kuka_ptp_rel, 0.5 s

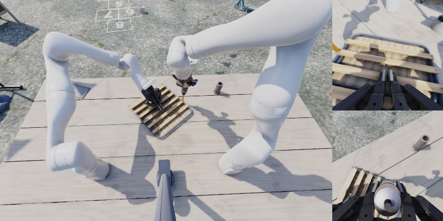R joints 35 21 -11 109 39 50 79, 459 -132 201, 38 -22 -90, -50 -86 0, 38. L joints -10 69 -48 87 1 56 106, 408 19 49, -53 -53 -66, -75 65 8, 6. Camera -92 -3 811, 52 -2 -85, -4 -100 0

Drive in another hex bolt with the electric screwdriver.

R: PTP_REL {A1 0.03, A2 0.09, A3 0.02, A4 0.04, A5 0.08, A6 -0.10, A7 -0.12}
R: GRIP(27.8)
L: GRIP(8.4)
